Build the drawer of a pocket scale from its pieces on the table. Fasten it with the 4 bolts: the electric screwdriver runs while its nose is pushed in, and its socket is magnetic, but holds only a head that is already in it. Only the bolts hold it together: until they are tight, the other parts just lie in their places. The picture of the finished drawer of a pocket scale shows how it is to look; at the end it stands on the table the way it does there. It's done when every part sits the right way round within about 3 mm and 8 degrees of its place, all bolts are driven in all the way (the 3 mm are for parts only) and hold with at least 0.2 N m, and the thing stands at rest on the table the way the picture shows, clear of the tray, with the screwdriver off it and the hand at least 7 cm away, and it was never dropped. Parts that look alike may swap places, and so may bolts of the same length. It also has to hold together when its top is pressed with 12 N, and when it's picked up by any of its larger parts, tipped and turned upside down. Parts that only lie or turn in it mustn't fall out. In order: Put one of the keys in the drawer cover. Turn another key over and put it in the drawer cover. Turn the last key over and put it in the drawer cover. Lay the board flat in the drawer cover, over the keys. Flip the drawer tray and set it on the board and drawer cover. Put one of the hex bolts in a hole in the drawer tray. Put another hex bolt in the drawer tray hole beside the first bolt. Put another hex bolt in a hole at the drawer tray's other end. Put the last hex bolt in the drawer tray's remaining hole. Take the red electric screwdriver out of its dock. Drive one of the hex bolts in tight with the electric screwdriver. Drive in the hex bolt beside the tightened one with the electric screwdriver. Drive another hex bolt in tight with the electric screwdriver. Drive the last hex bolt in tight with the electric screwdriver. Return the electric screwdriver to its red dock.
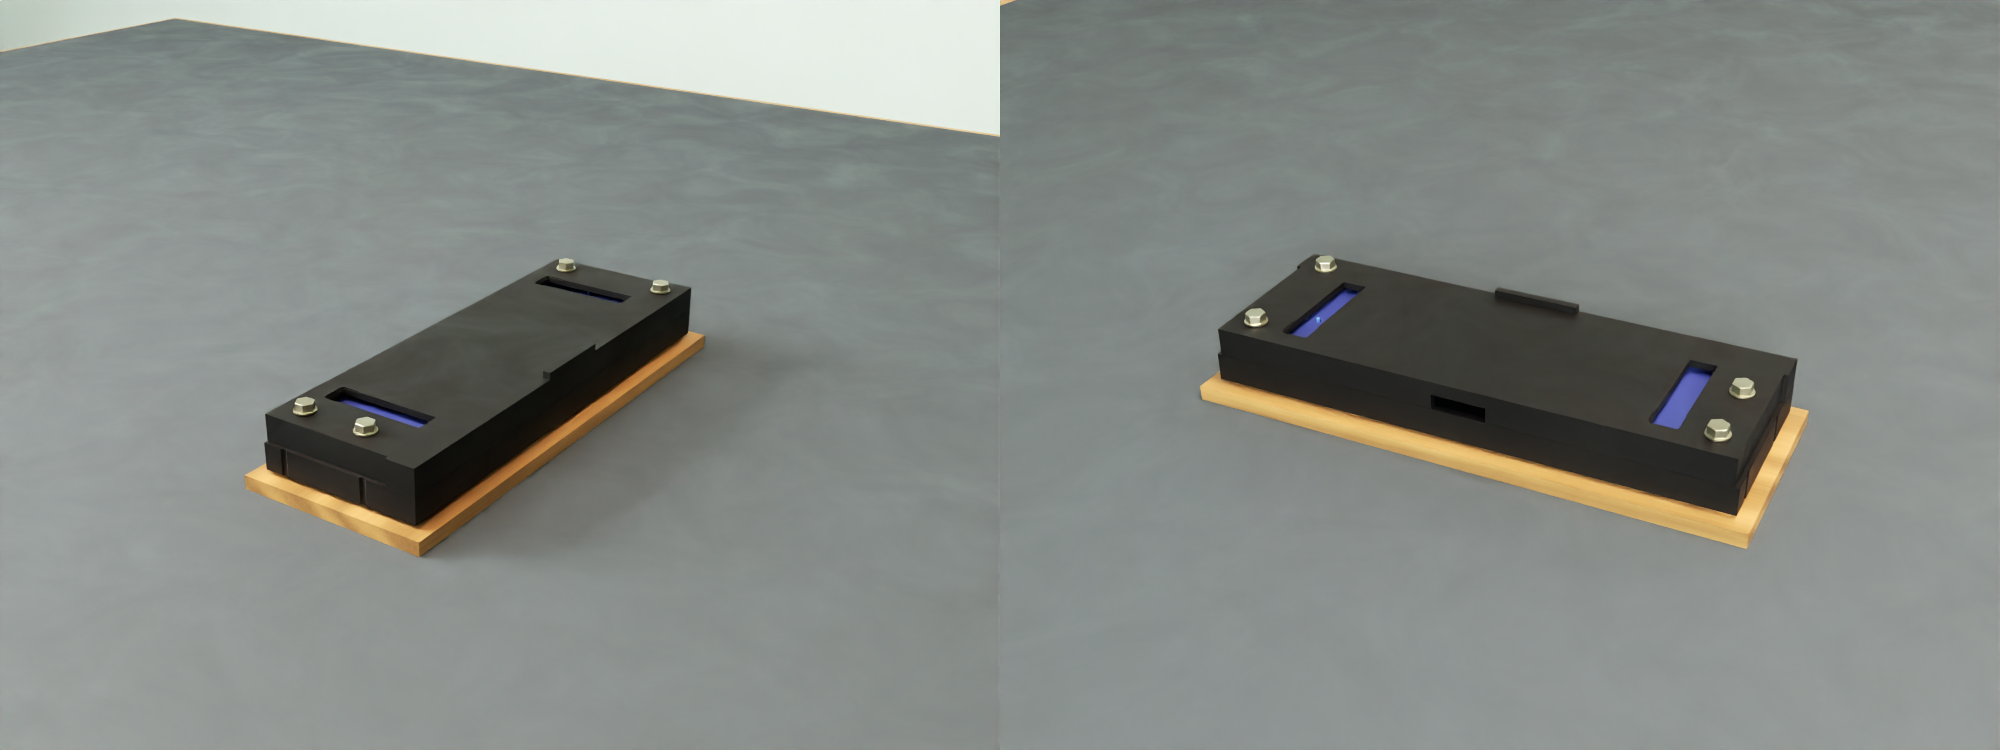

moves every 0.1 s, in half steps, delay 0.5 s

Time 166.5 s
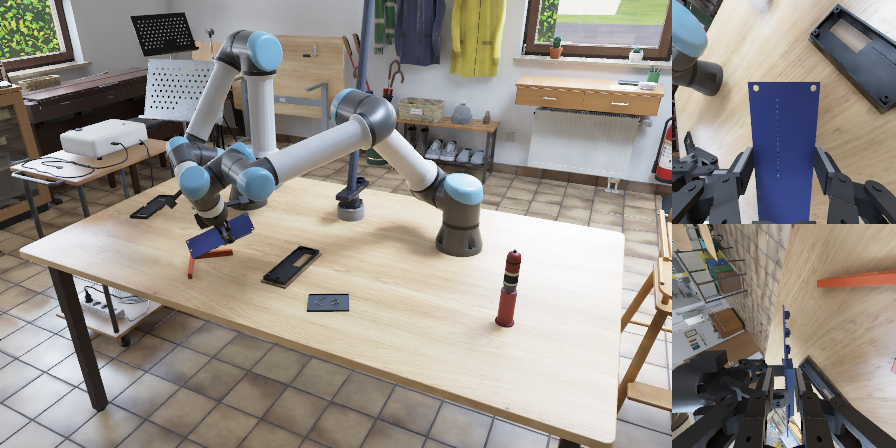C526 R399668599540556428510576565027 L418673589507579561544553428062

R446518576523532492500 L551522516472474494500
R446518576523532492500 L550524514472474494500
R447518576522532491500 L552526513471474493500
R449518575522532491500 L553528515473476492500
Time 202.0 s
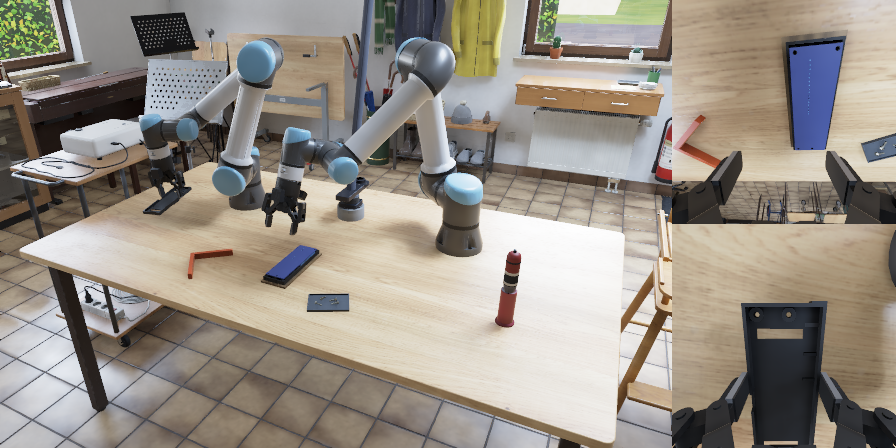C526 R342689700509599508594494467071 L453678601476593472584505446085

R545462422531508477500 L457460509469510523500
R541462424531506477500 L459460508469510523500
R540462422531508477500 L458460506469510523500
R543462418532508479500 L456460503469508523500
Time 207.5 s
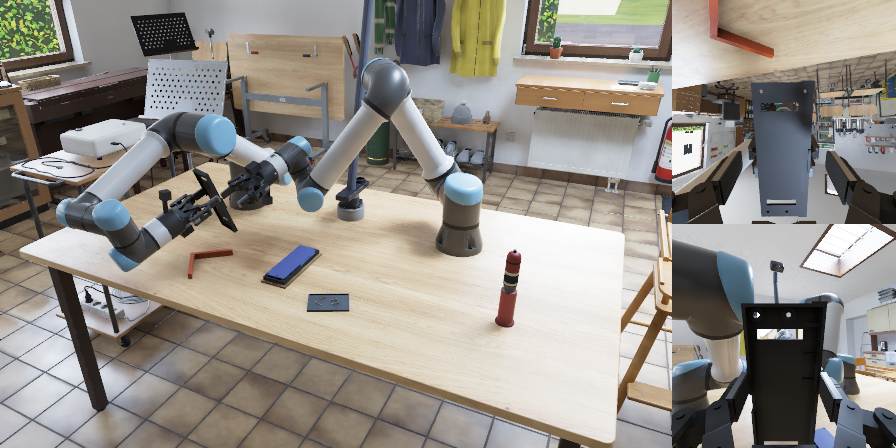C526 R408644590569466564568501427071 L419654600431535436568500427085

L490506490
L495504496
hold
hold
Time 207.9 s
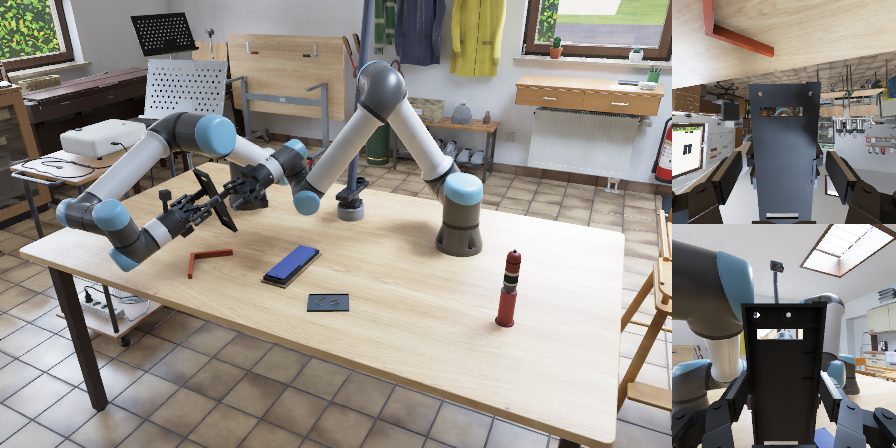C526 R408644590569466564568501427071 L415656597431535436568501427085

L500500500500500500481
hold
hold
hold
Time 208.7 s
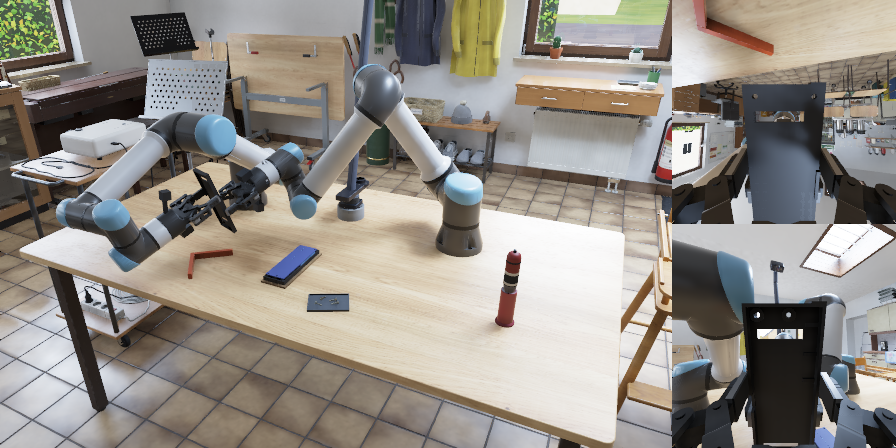C526 R408644590569466564568501427071 L413657595431534436568501427071

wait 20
R502500499500500500514
hold
hold
hold
hold
R495502496 L503498501
R491502491 L505496502
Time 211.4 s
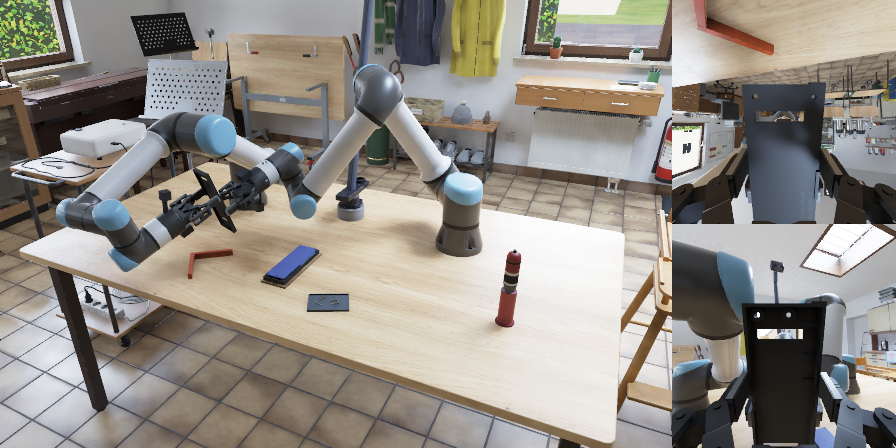C526 R408644590569466564568501427086 L413657595431534436568501427071

R485502485 L511498503502500499500
R484498479500500500460 L517502507506498494500
R486482478502500499460 L524510507512496489500
R491460478502500499460 L531518506518494486500
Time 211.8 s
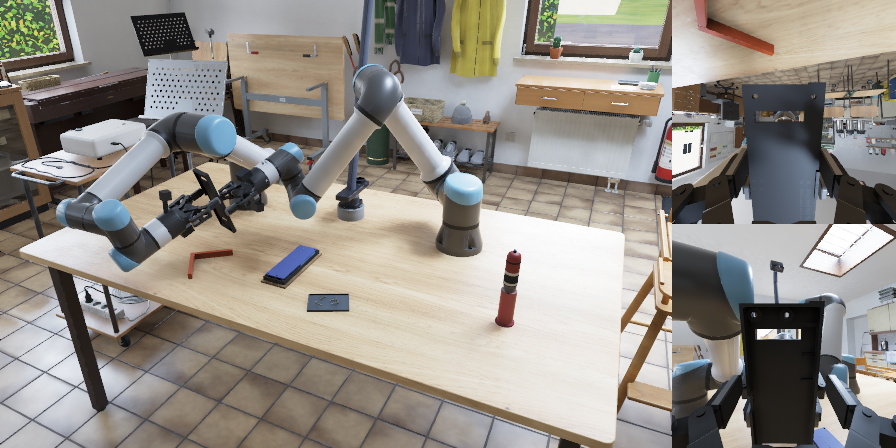C526 R408645590569466564568501427085 L413657595431534436568501427071

R500442482499500498489 L537528505525492482500
R511428487 L542534507529492478500
R523442492 L547538507531492477500
R529468491 L546542505530492475500
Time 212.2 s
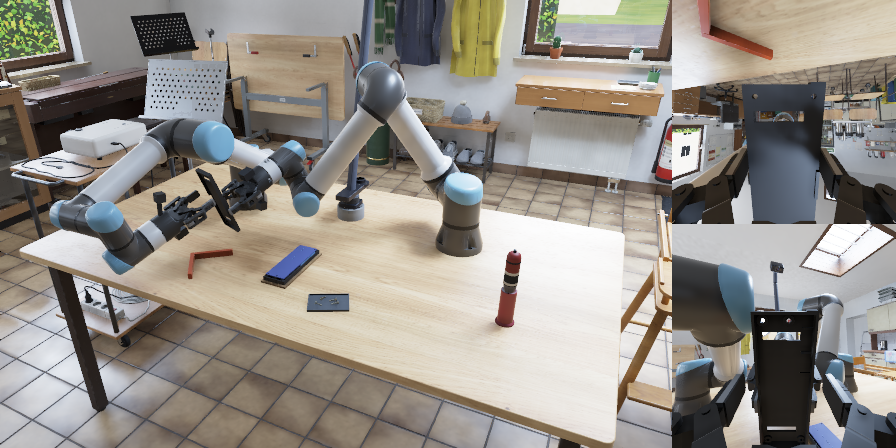C526 R405644586569467564568501427066 L416657596432538437569501427071

R530502489 L543540504530492475500
R527528488 L541536505531492477500
R522536491 L543534504531490477500
R516532496 L546534505531490477500
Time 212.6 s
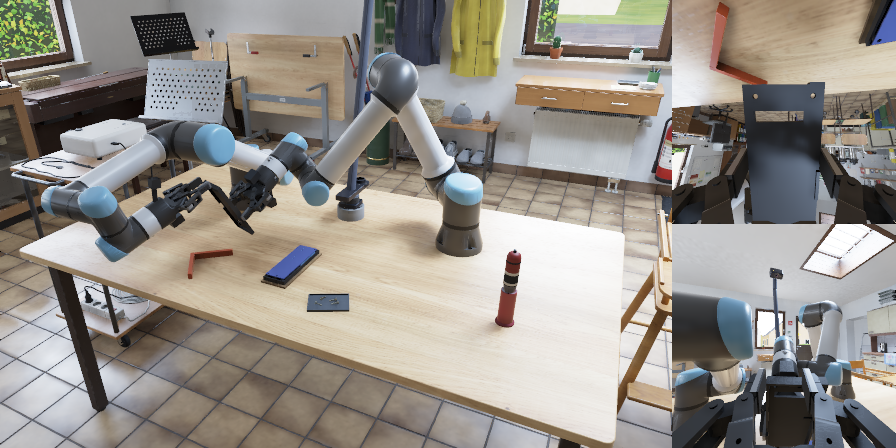C526 R407630583569467564568500427040 L425665597444560443574505433071

R509518500 L541532505531492477500
R504508500 L539532504531492477500
L539532504531492477500
L540532506531492477500
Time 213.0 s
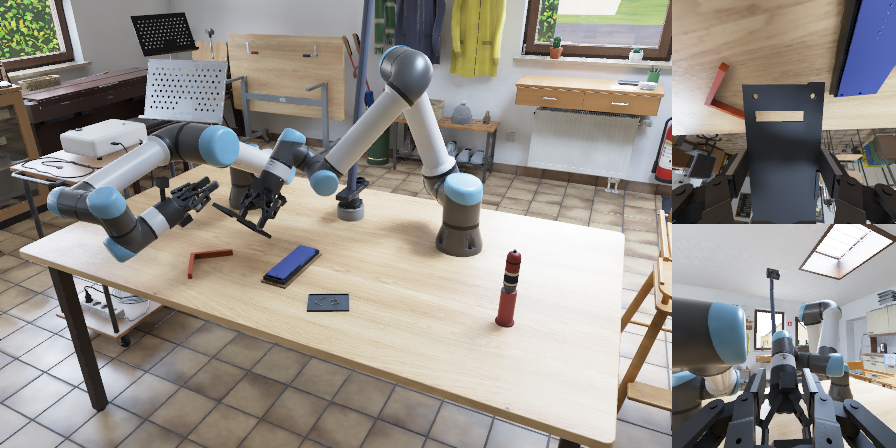C526 R413634580569466564568500427040 L435673598459580455579506439071

L541534505531492477500
L541534505529492478500
L542536503525492480500
L539536502523492483500
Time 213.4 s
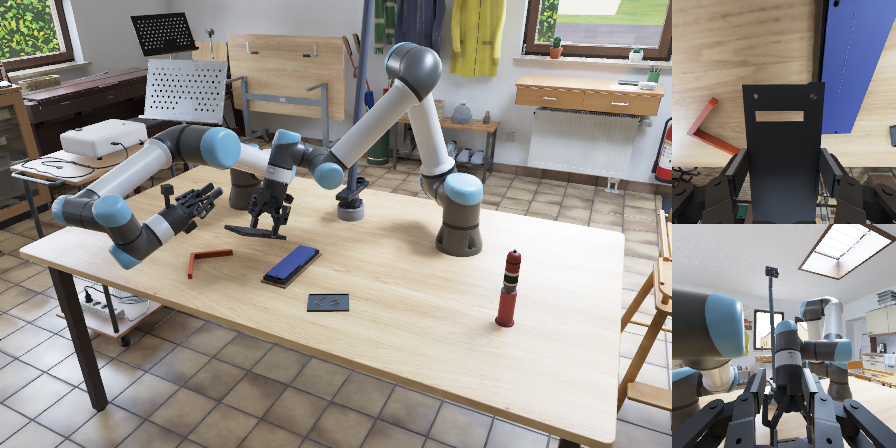C526 R414636580569466564568500427040 L444681599476593473584505446071

L537536496518494486500
L533532494513498491500
L524524494
L517516493
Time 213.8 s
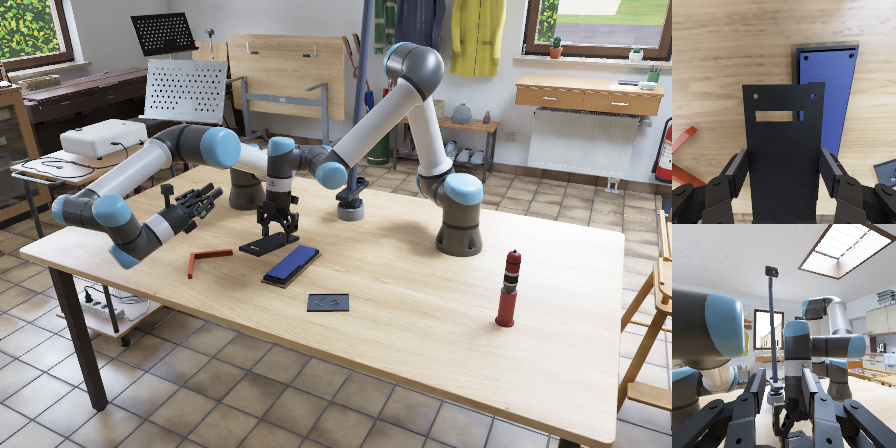C526 R414636580569466564568500427040 L453688601493599492588502452071

L509508495
hold
hold
hold
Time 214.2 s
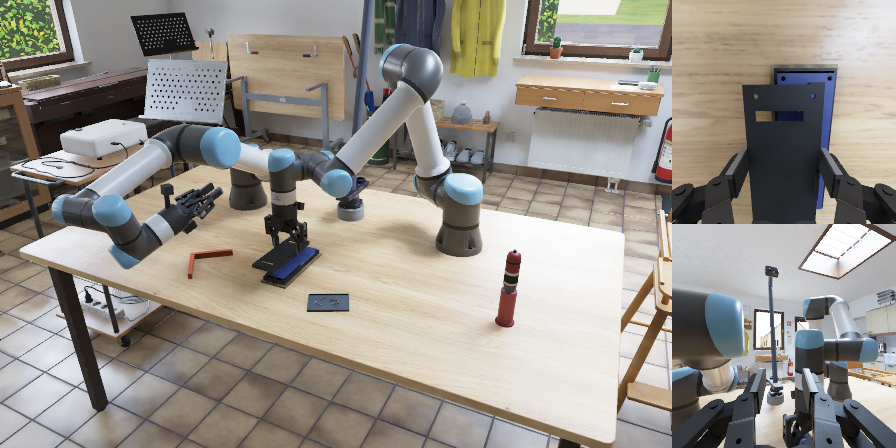C526 R414636580569466564568500427040 L460695600500600502589501454071

hold
hold
hold
hold
hold
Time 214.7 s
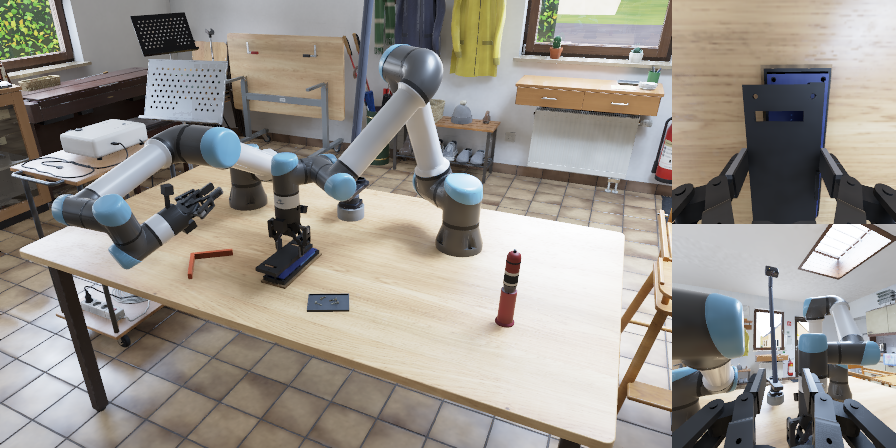C526 R414636580569466564568500427040 L461696599500600502589501454071

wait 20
L503500501
L507500501502500499500
L513500502
L515502503502500499500
L514506504502500499500
L514508504
L512506505502500499500
L508504502
L505504502
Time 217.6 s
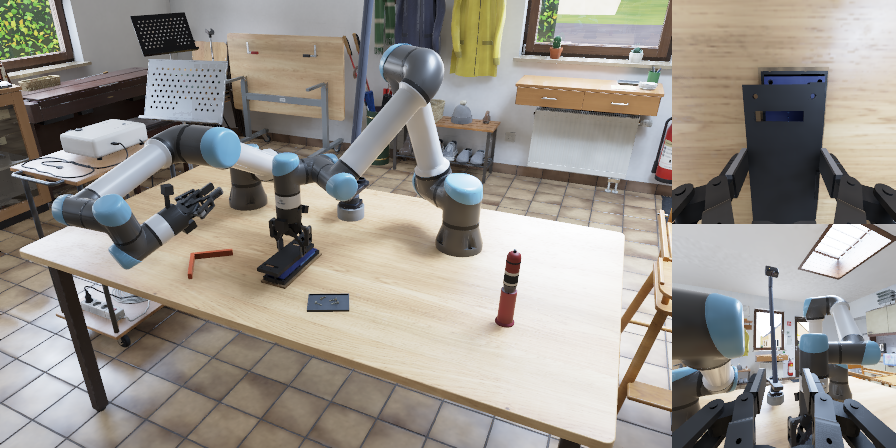C526 R414636580569466564568500427040 L463696600500600503589501454071

L503504501
L500502500
hold
hold
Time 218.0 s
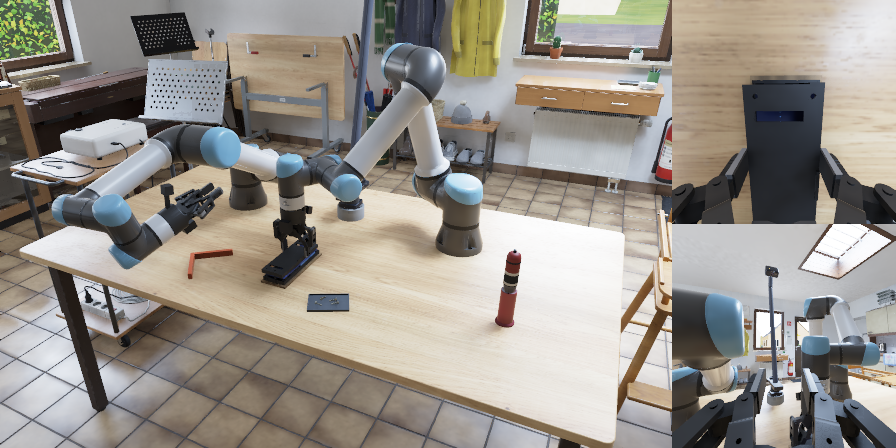C526 R414636580569466564568500427040 L465698601501600504589501454071

hold
hold
hold
hold
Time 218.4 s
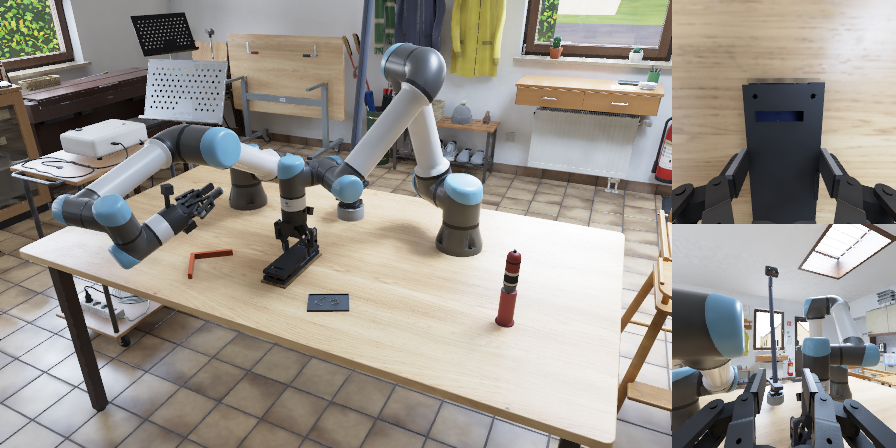C526 R414636580569466564568500427040 L466699601501600504589501454071

L500502500
L500506500
L500508500
L500508500
L499508498
L499508498
L501506497
L500500500
hold
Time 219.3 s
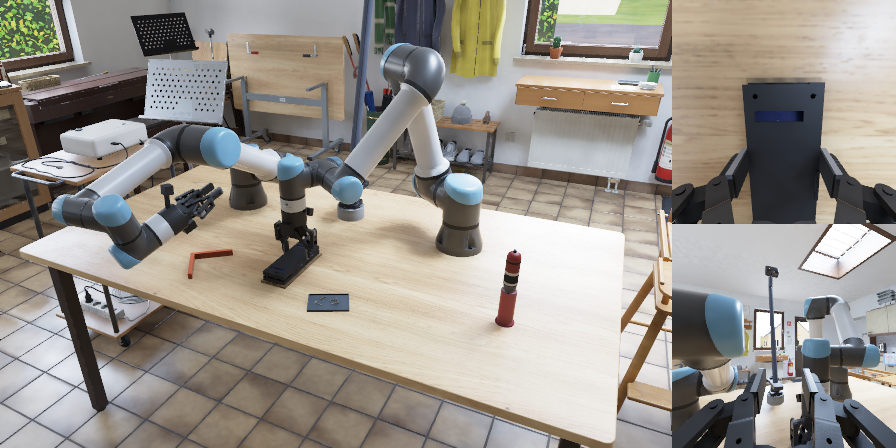C526 R414636580569466564568500427040 L466700601501600504589501454071

hold
hold
hold
hold
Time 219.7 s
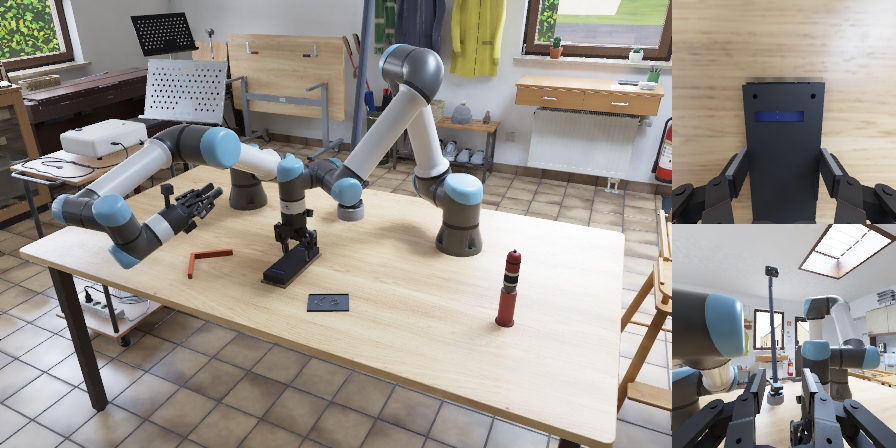C526 R414636580569466564568500427040 L466701601502600504589501454071

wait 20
L501500497500500500514
hold
hold
hold
L500498500
L498494501
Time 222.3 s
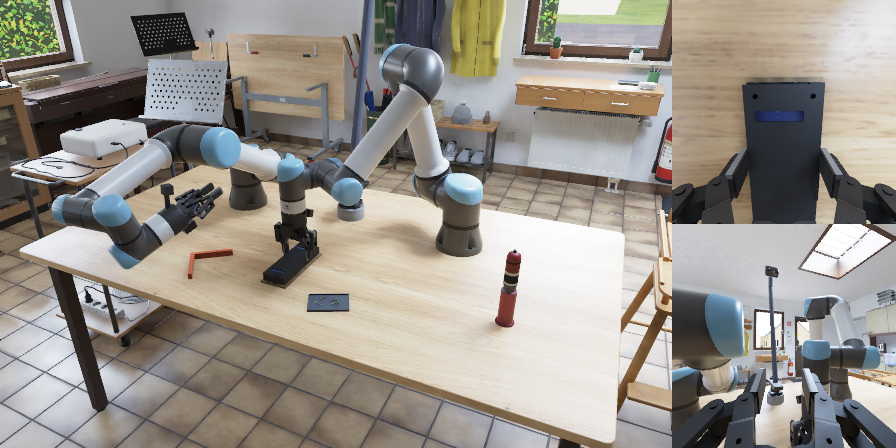C526 R414636580569466564568500427040 L466701601501600504589501454071

L498486501
L501476502
L501468502
L500466500
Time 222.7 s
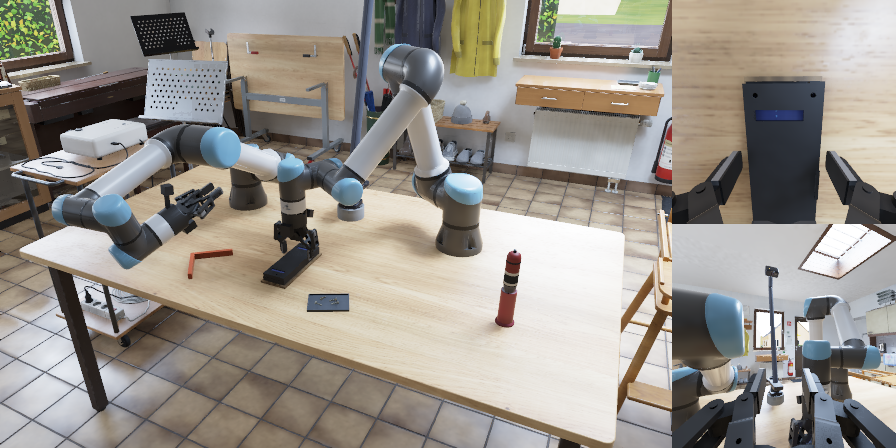C526 R414636580569466564568500427040 L466701600501600504589501454085

L500470500
L500476500
L497484499
hold
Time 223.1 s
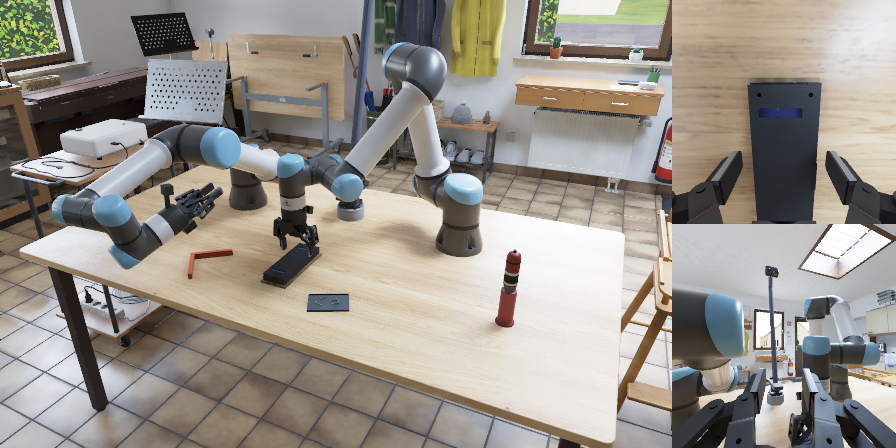C526 R414636580569466564568500427040 L466696601501600504589501454085

L500500500
hold
hold
hold
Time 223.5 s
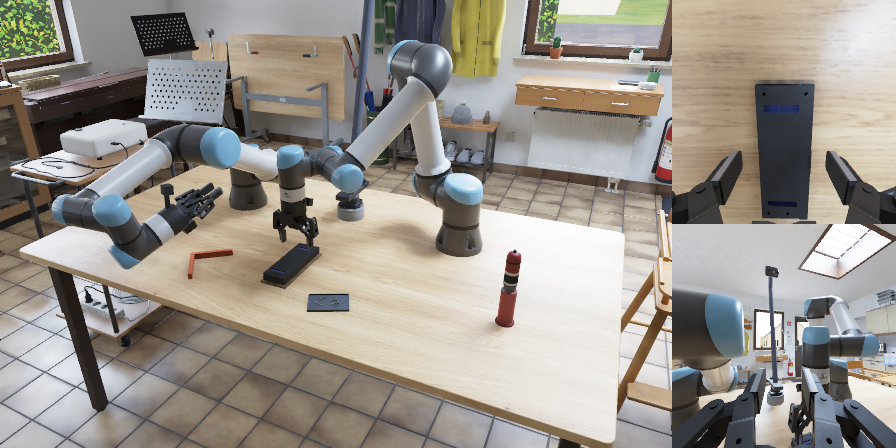C526 R414636580569466564568500427040 L466690601501600504589501454085

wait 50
R500500500500500500540 L500500500500500500460
R505504502498500501540 L502500492503498501460
R511512503494498506540 L508500480504494500460
R519522506489496508513 L518500461506486499472
R525532509483496511500 L528500442511480499500
R536540513477494517500 L536500422515476499500
R542544516473492521500 L537498408517472498500
